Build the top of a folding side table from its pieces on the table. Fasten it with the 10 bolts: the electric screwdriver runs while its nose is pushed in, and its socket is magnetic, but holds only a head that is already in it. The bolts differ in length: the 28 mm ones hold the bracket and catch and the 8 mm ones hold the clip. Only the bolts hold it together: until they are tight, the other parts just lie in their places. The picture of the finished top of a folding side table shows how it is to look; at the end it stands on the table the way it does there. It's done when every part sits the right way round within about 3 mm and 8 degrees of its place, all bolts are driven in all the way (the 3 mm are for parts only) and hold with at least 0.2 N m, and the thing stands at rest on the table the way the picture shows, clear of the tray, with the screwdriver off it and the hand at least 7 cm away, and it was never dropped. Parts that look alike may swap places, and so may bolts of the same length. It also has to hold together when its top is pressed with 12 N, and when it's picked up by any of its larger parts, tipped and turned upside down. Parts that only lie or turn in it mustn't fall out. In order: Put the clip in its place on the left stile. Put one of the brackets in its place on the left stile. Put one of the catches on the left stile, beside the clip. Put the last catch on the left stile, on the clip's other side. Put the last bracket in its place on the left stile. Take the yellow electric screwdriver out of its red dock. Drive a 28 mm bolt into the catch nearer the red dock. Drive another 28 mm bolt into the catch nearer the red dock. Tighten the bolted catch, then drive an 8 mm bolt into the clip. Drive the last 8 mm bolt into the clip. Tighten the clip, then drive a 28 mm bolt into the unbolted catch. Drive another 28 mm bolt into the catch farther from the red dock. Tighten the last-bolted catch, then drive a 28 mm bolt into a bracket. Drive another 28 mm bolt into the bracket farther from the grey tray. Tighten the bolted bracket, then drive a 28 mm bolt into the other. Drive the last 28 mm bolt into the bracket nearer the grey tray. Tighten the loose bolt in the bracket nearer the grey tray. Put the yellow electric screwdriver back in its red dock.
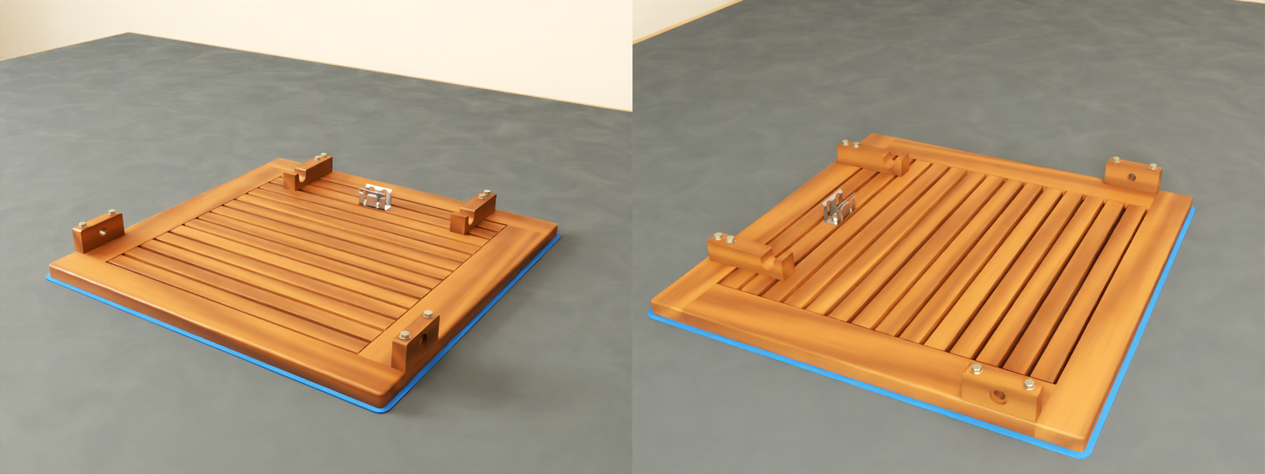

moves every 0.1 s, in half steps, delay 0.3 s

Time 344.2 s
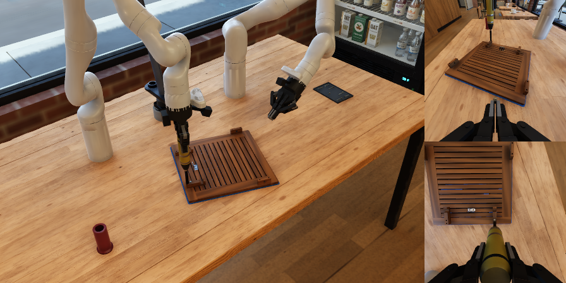C537 R468702516500600499525499403033e410577547 L546724584439564454439499580002e607627685

hold
hold
hold
hold
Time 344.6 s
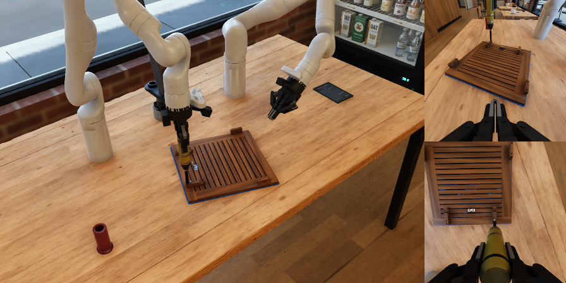C537 R468702516500600499524499403033e410577547 L546724584439564454439499580002e607627685

hold
hold
hold
hold
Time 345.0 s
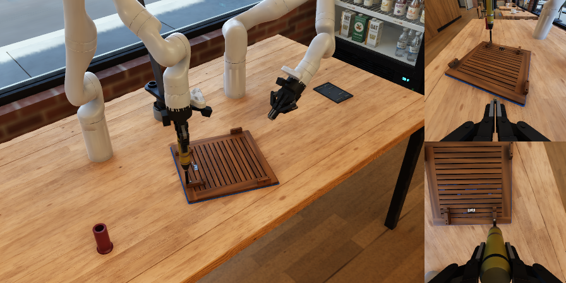C537 R468702516500600499524499403033e410577547 L546724584439564454439499580002e607627685

hold
hold
hold
hold
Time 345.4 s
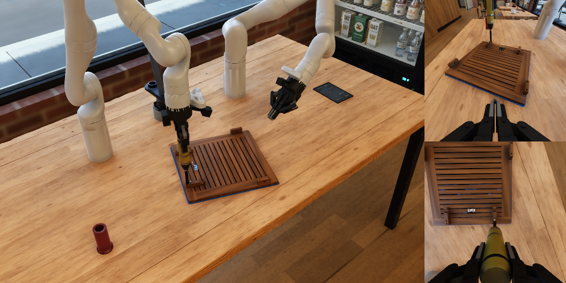C537 R468702516500600499524499403033e410577547 L546724584439564454439499580002e607627685

hold
hold
hold
hold
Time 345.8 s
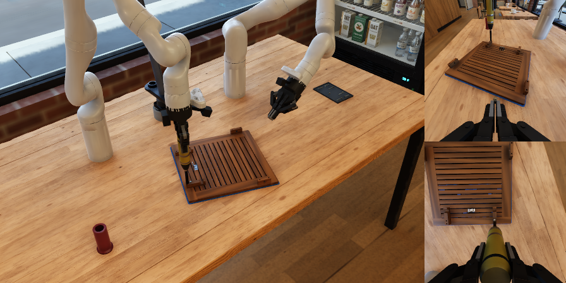C537 R468702516500600499524499403033e410577547 L546724584439564454439499580002e607627685

hold
hold
R500506500
R497496501
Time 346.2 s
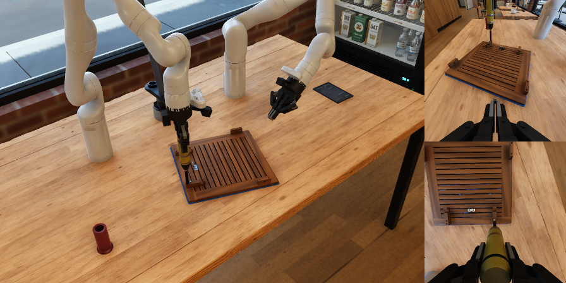C537 R468702516500600499524499403033e410577547 L546724584439564454439499580002e607627685

R499486502
R503478499
R507472499
R515478501
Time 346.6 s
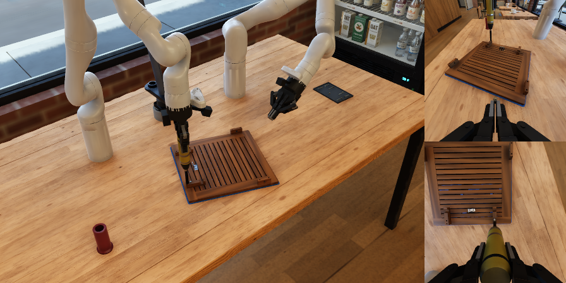C537 R468701516500600499524499403033e410577547 L546724584439564454439499580002e607627685

R515494505
R511504505
R506506501
hold
